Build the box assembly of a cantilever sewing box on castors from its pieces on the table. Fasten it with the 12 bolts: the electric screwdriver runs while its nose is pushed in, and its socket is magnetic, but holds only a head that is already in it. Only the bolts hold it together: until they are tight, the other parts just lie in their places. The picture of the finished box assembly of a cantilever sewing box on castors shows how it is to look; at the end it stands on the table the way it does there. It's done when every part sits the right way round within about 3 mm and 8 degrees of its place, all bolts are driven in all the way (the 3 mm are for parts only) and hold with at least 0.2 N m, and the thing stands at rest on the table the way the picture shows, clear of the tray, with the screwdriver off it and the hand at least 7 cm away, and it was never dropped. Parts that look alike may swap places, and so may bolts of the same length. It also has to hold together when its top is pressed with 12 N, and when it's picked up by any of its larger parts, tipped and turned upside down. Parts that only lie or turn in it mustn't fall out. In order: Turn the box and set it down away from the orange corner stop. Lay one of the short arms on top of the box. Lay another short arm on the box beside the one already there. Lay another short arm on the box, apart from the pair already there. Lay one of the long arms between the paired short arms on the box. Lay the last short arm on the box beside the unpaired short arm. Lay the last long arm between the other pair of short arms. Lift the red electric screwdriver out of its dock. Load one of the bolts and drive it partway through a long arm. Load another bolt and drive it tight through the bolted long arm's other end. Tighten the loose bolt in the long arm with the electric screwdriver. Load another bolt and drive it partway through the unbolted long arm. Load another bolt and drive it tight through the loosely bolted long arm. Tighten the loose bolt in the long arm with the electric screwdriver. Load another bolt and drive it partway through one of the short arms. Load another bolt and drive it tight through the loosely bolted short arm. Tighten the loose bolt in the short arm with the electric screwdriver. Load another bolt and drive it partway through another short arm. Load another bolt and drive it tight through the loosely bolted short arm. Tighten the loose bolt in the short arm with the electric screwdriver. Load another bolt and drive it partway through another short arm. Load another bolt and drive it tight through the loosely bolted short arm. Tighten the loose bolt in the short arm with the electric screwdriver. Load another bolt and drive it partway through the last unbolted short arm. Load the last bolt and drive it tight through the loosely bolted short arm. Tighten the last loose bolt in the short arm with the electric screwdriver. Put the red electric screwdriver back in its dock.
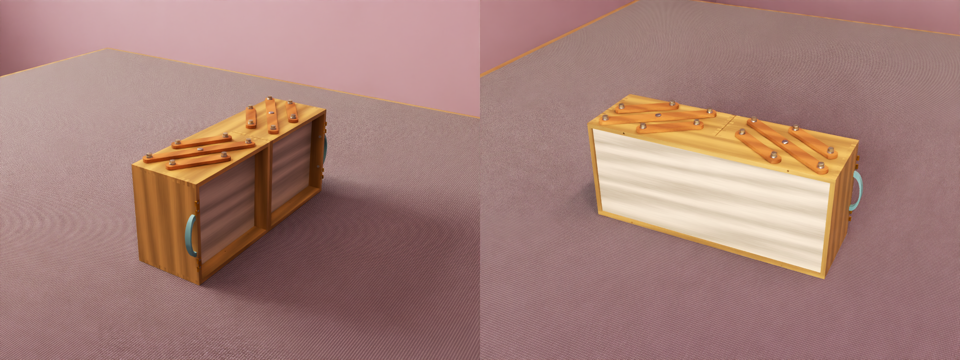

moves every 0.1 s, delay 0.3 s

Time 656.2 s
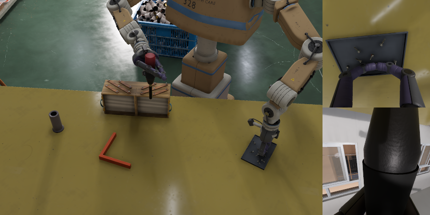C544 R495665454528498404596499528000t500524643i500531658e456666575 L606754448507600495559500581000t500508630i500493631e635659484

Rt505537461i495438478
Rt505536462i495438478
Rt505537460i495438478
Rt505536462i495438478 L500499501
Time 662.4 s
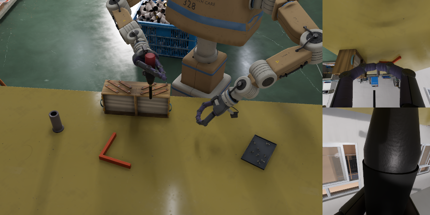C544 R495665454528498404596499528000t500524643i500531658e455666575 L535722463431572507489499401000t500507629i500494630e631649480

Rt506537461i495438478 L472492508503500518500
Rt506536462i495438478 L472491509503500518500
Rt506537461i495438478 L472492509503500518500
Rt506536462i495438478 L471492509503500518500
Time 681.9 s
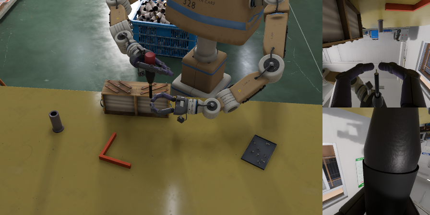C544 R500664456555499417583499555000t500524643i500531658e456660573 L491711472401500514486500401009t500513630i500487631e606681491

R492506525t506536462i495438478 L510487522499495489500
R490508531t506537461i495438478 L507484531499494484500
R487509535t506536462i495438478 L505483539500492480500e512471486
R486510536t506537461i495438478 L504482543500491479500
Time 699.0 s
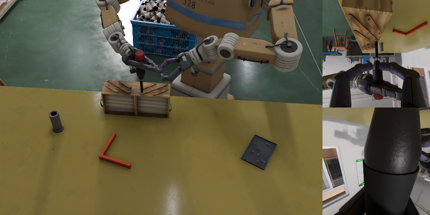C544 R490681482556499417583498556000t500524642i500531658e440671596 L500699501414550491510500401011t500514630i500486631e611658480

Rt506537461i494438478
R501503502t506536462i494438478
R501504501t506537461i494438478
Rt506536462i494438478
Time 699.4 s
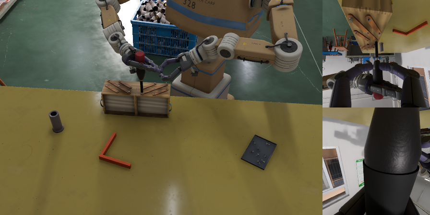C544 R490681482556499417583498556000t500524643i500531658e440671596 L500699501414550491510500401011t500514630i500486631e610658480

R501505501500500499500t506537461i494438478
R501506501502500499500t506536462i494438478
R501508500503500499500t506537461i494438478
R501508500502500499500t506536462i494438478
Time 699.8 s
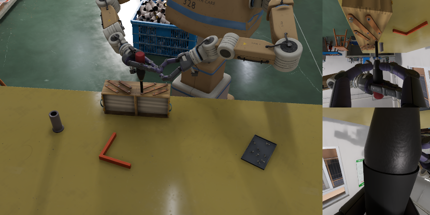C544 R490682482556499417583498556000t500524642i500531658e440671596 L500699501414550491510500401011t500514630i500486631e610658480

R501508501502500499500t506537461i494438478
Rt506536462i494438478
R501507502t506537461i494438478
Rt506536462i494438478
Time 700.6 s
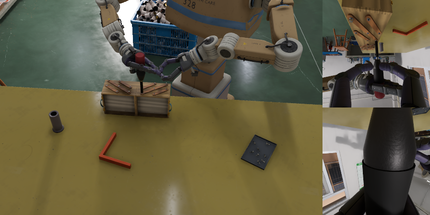C544 R490683481556504417583495556000t500524643i500531658e440670595 L500699501414550491510500401011t500514630i500486631e610658480

Rt506537461i494438478
Rt506536462i494438478
R501506502t506537461i494438478
Rt506536462i494438478
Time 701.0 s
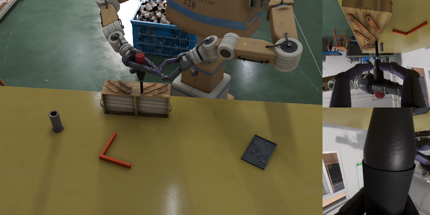C544 R490683481556504417583495556000t500524643i500531658e440670595 L500699501414550491510500401011t500514630i500486631e610658480

R501507502t506537461i494438478
Rt506536462i494438478
Rt506537461i494438478
Rt506536462i494438478
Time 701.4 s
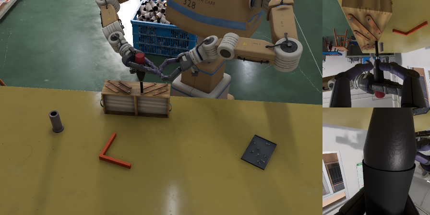C544 R490683481556504417583495556000t500524643i500531658e440670595 L500699501414550491510500401011t500514630i500486631e610658480

Rt506537461i494438478
R500507503t506536462i494438478
Rt506537461i494438478
Rt506536462i494438478
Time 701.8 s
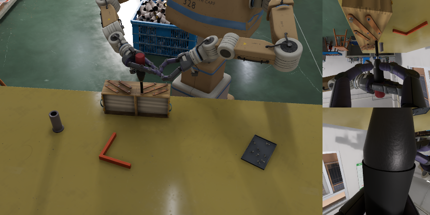C544 R490683481556504418583495556000t500524643i500531658e440670594 L500699501414550491510500401011t500514630i500486631e610658480

Rt506537461i494438478
Rt506536462i494438478
Rt506537461i494438478
R501506503t506536462i494438478
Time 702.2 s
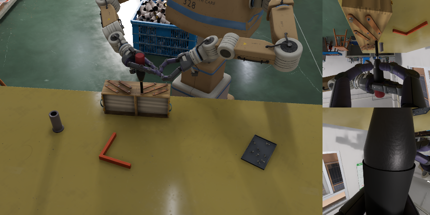C544 R490683481556504417583495556000t500524643i500531658e440670595 L500699501414550491510500401011t500514630i500486631e610658480

R501504503498500499500t506537461i494438478
R501501503t506536462i494438478
R501497503497500499500t506537461i494438478
R501494504496500499500t506536462i494438478 L500498501
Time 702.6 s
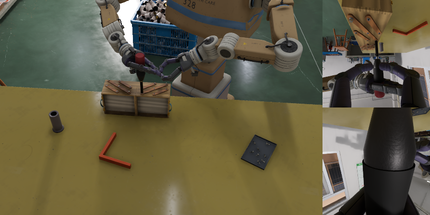C544 R490683481556505417583495556000t500524643i500531658e440670595 L500699501414550491510500401011t500514630i500486631e610658480

R501495504496500500500t506537461i494438478
R501497503496500500500t506536462i494438478
Rt506537461i494438478
Rt506536462i494438478
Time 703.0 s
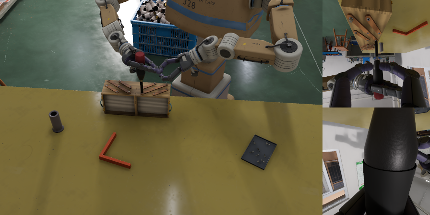C544 R490682481556502417583497556000t500524643i500531658e440670595 L499699500414550491510500401011t500514630i500486631e610658480

Rt506536462i494438478
Rt506537461i494438478
Rt506537461i494438478
Rt506537461i494438478
Rt506536462i494438478
Rt506537461i494438478
Rt506536462i494438478
Rt506537461i494438478
Rt506536462i494438478
Rt506537461i494438478
Rt506536462i494438478
Rt506537461i494438478
Rt506536463i494438478
R500499502499500500500t506537461i494438478
Rt506536463i494438478
Rt506537461i494438478
R501499501t506536462i494438478
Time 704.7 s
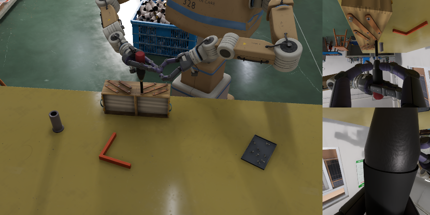C544 R490681482556500417583498556000t500524643i500531658e440671596 L499699500414550491510500401011t500514630i500486631e610658480

Rt506537461i494438478
Rt506536462i494438478
Rt506536463i494438478
Rt506537461i494438478
Rt506536462i494438478
Rt506537461i494438478
Rt506536462i494438478
Rt506537461i494438478
Rt506536462i494438478
Rt506536462i494438478
Rt506537461i494438478
Rt506536461i494438478
Rt506537461i494438478
Rt506536463i494438478
Rt506536461i494438478
Rt506536463i494438478
Rt506536461i494438478
Rt506536463i494438478
Rt506536461i494438478
Rt506536461i494438478
Rt506536463i494438478
Rt506536463i494438478 L503499501500501500500
R500498501t506536461i494438478 L509498502500505499500
R500498502t506536463i494438478 L518497504500511499500
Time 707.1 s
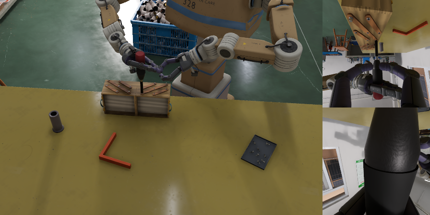C544 R490681482556500417583498556000t500524642i500531658e440671596 L499699500414550491510500401011t500514630i500486631e610658480

R501497503498500501500t506536461i494438478 L530496505500518499500
R504496506496500503500t506536463i494438478 L538496506500523499500
R508496512492500505500t506536461i494438478 L542496506500526500500e541486502
R512495518488500508500t506535463i494438478 L540496506501525501500
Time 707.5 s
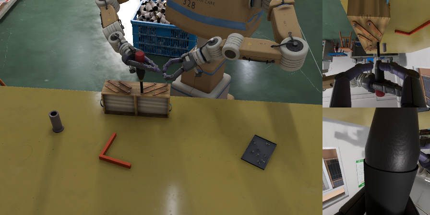C544 R490681482556500417583499556000t500524642i500531658e440671596 L505699502414551500500500400011t500514630i500486631e615657480

R514497522486500510500t506536461i494438478 L530497505501519501500
R514498523485500510500t506536461i494438478 L519497504501513501500
R515501522485500510500t506535463i494438478 L509498503
R515501520486500510500t506535463i494438478
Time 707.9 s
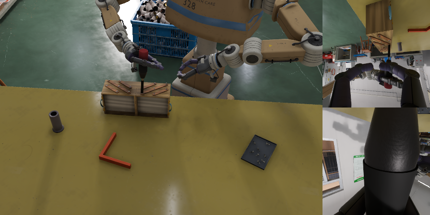C544 R494680487556494417583513555000t500524642i500531658e439673599 L521698505419551528467500405011t500514630i500486631e632652481

R512500516490500507500t506536462i494438478 L500499501500501500500
R508498511493500505500t506535463i494438478
R504493505t506535463i494438478
R502490502t506536462i494438478
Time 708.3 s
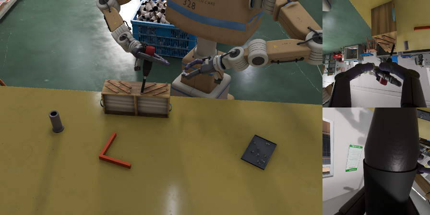C544 R499681496557485419579535550000t500524642i500531658e439677604 L524698505421550535460500408011t500514630i500486631e635651482

R503488500503502498500t506536462i494438478e498493498
R506490500506504496500t506535464i494438478
R510492500509507493500t506536462i494438478
R512495500511509491500t506535464i494438478
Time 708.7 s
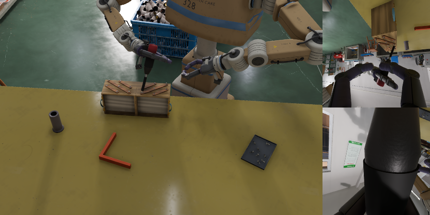C544 R501679497557483420579539548000t500524642i500531658e439678605 L524698505421550535459500409011t500514630i500486631e635651482

R513496499512511490500t506536462i494438478
R513497498512511489500t506535464i494438478
R513496498511511489500t506536462i494438478
R513497499511511489500t506535464i494438478
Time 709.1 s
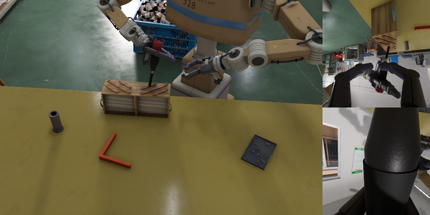C544 R505677496547488412587523543000t500524642i500531658e440678605 L524698505421550535459500409011t500514630i500486631e635651482

R510499500508509492500t506536462i494438478
R507501500506506494500t506535464i494438478
R503502501503503497500t506536462i494438478
R501502501t506535464i494438478
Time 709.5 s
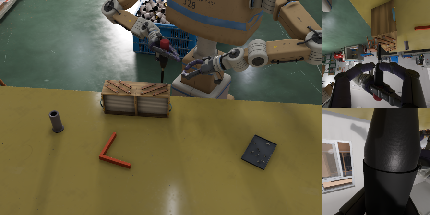C544 R510676495532496405595503532000t500524642i500531658e445683601 L524698505421550535459500409011t500514630i500486631e635651482

Rt506536462i494438478
Rt506535464i494438478
R500498502t506536463i494438478
Rt506535464i494438478
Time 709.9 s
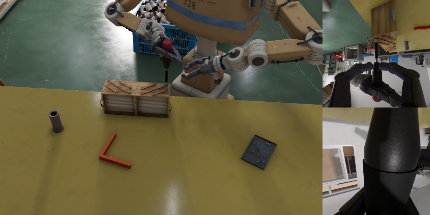C544 R511678495528498404596499528000t500524642i500531658e448686600 L524698505421550535459500409011t500514630i500486631e635651482

Rt506536463i494438478
Rt506535464i494438478
Rt506536463i494438478
Rt506535464i494438478
Rt506536463i494438478
Rt506535464i494438478
Rt506536462i494438478
Rt506535464i494438478
Rt506535464i494438478
Rt506535464i494438478
Rt506535464i494438478
Rt506536462i494438478
Rt506535464i494438478
Rt506535464i494438478
Rt506535464i494438478
Rt506535464i494438478
Rt506536463i494438478
Rt506535464i494438478
Rt506536463i494438478
Rt506535464i494438478
Rt506536463i494438478
Rt506535464i494438478
Rt506536463i494438478
Rt506535464i494438478
Rt506536463i494438478
Rt506535464i494438478
Rt506536463i494438478
Rt506535464i494438478
Rt506536463i494438478
Rt506535464i494438478
Rt506536463i494438478
Rt506535464i494438478
Rt506536463i494438478
Rt506535464i494438478
Rt506536463i494438478
Rt506535464i494438478
Rt506536463i494438478
Rt506535464i494438478
Rt506536463i494438478
Rt506535464i494438478
Rt506536463i494438478
Rt506535464i494438478
Rt506536463i494438478
Rt506535464i494438478
Rt506536463i494438478
Rt506535464i494438478
Rt506536463i494438478
Rt506535464i494438478
Rt506536463i494438478
Rt506535464i494438478
Rt506536463i494438478
Rt506535464i494438478
R500499502t506536463i494438478
R500500502t506535464i494438478
R500501502t506536463i494438478
R500502503t506535464i494438478
R501502503t506536463i494438478
R501501502t506535464i494438478
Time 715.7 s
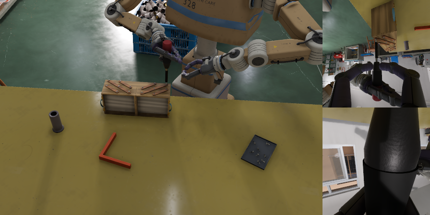C544 R511678495528498404596499528000t500524642i500531658e448687600 L524698505421550535459500409011t500514630i500486631e635651482

Rt506536463i494438478
R500500501t506535464i494438478
Rt506536463i494438478
Rt506535464i494438478
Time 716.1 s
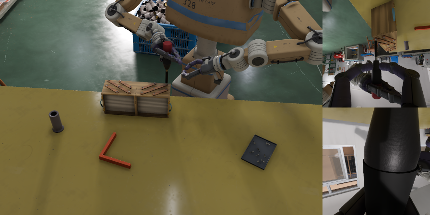C544 R511679495528498404596499528000t500524642i500531658e449687601 L524698505421550535459500409011t500514630i500486631e635651482

Rt506536463i494438478
Rt506535464i494438478
Rt506536463i494438478
Rt506535464i494438478
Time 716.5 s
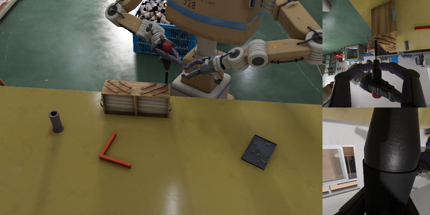C544 R511680495528498404596499528000t500524642i500531658e449688601 L524698505421550535459500409011t500514630i500486631e635651482

Rt506536463i494438478
Rt506535464i494438478
Rt506536463i494438478
Rt506535464i494438478
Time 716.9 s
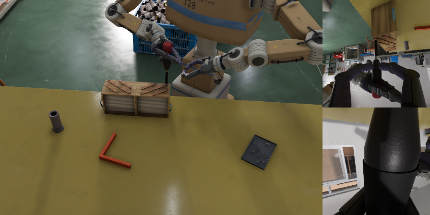C544 R511680495528498404596499528000t500524642i500531658e449688601 L524698505421550535459500409011t500514630i500486631e635651482

Rt506536463i494438478
Rt506535464i494438478
Rt506536463i494438478
Rt506535464i494438478
Rt506536463i494438478
Rt506535464i494438478
Rt507536463i494438478
Rt506535464i494438478
Rt507536463i494438478
Rt506535464i494438478
Rt507536463i494438478
Rt506535464i494438478
Rt507536463i494438478
Rt506535464i494438478
R500499501t507536463i494438478
R500500501t506535464i494438478
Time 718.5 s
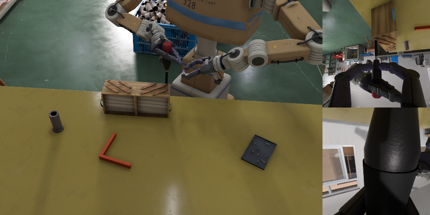C544 R511680495528498404596499528000t500524642i500531658e449688601 L524698505421550535459500409011t500514630i500486631e635651482

R500502502500500500500t507536463i494438478
R500503502499500500500t506535464i494438478
R500504502t507536463i494438478
R500503501499500501500t506535464i494438478
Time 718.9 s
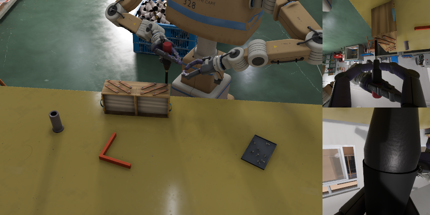C544 R511680495528498404596499528000t500524642i500531658e449688601 L524698505421550535459500409011t500514630i500486631e635651482

R501503501499501503500t507536463i494438478e500499498
R502504502498501506500t506535464i494438478
R502505502498500507500t507536463i494438478
R502506502498500508500t506535464i494438478
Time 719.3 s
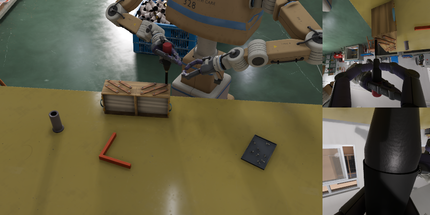C544 R511681495528498404596500528000t500524642i500531658e449688601 L524698505421550535459500409011t500514630i500486631e635651482

R502506501497500507500t507536463i494438478
R501506501497500506500t506535464i494438478
Rt507536463i494438478
R498506501t506535464i494438478
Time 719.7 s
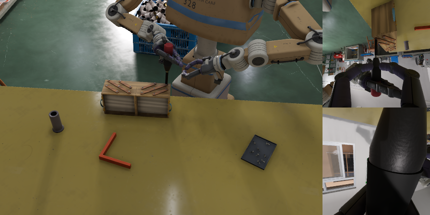C544 R512682495527499404596509527000t500524642i500531658e449687600 L524698505421550535459500409011t500514630i500486631e635651482

Rt507536463i494438478
Rt506535464i494438478
Rt507536463i494438478
Rt506535464i494438478
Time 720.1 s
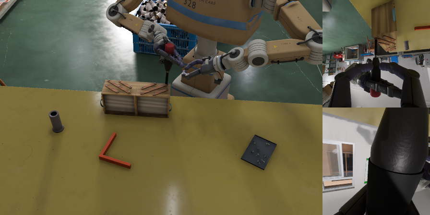C544 R513682495527499404596511527000t500524642i500531658e450688599 L524698505421550535459500409011t500514630i500486631e635651482

Rt507536463i494438478
R498505501t506535464i494438478
Rt507536463i494438478
Rt506535464i494438478
